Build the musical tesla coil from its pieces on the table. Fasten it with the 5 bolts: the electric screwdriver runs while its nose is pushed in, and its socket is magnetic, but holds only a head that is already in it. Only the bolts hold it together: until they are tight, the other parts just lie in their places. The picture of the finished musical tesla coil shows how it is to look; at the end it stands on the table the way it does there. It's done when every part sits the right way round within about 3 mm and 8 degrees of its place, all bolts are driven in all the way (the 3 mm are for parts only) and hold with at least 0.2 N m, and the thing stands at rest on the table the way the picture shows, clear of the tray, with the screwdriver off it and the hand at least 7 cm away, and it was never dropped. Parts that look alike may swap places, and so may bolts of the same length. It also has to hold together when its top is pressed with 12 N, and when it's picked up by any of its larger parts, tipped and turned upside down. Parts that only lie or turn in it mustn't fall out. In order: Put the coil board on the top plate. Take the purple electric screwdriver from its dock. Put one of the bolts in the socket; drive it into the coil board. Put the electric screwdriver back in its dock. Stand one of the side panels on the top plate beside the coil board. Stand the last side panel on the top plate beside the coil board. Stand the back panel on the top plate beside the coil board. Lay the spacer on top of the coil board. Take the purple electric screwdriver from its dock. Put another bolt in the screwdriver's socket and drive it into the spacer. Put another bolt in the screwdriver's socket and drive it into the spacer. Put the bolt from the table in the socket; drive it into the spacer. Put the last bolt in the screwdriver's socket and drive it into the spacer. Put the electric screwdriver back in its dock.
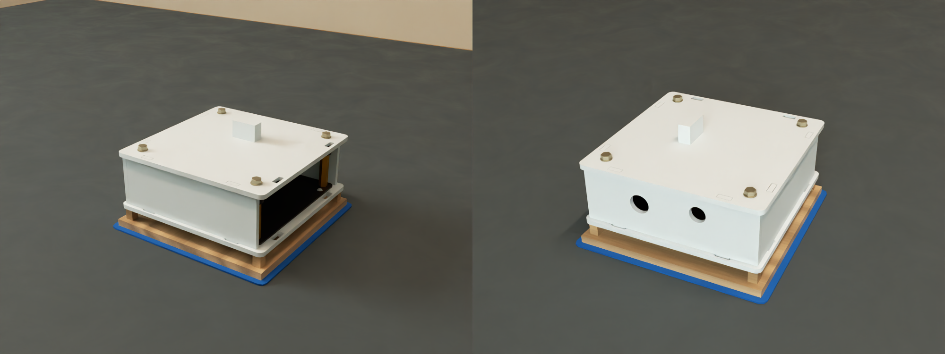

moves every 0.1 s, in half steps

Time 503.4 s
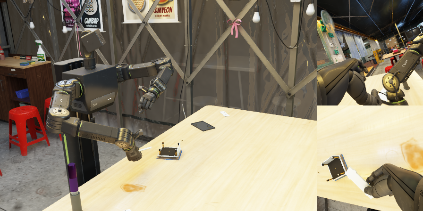C518 R470679632503531595533589469000t512532605i520545606m506543606r491535550l482534546e388620599 L475623619456576452503555584029t513490591i513432591m505463562r492466555l482467550e508594733

R523490542469476482500 L598448526474458502500
R523490542469478482500 L606464535480456499500
R523490545469478482500 L613478545487454498500
R521490546469476482500t501506498 L614494552494454497500e502464558
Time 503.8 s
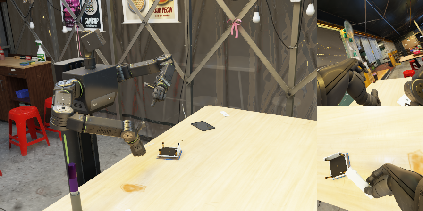C518 R474678639494549587547578459000t512532605i520545606m506543606r491535550l482534546e392617599 L494615622470567432481566573029t513490591i513432591m505463562r492466555l482467550e510591742

R523492545468476481500 L613506559503454494500
R523492545468476481500 L605520569510456493500
R521492543469476482500 L596530577516460493500e488450549
R520490545469476482500 L589542586520464492500
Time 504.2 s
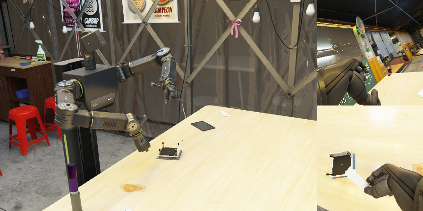C518 R477678645489564576560566454000t512532605i520545606m506543606r491535550l482534546e398615600 L511617632489569429466565568029t513490591i513432591m505463562r492466555l482467550e509583751

R520490545469476482500 L580552592526468492500
R521490546469476482500 L570562596530474494500
R521490546469476482500e545476516 L565570596533478494500
R520492545469476482500 L555576597537482496500e488472531
